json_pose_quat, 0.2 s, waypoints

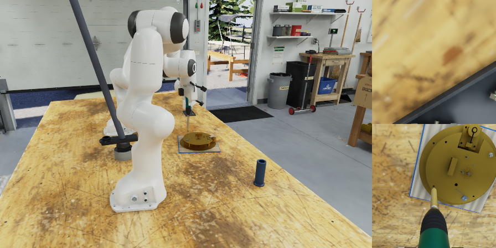R 380 85 235, 3 0 -100, 0 -100 0, 30. L 558 561 15, 0 0 -100, -66 -75 0, 8. Camera -75 -1236 654, 29 88 -37, 95 -32 0
{"right": {"position": [0.380, 0.085, 0.235], "rotation": [0.001, -1.000, 0.001, -0.015], "gripper": 0.030}, "left": {"position": [0.558, 0.561, 0.015], "rotation": [0.000, -0.935, 0.354, 0.000], "gripper": 0.008}}

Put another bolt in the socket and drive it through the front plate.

{"right": {"rotation": [0.004, -1.000, 0.002, -0.014], "gripper": 0.001}, "left": {"position": [0.556, 0.561, 0.020], "rotation": [0.000, -0.934, 0.357, 0.000], "gripper": 0.000}}
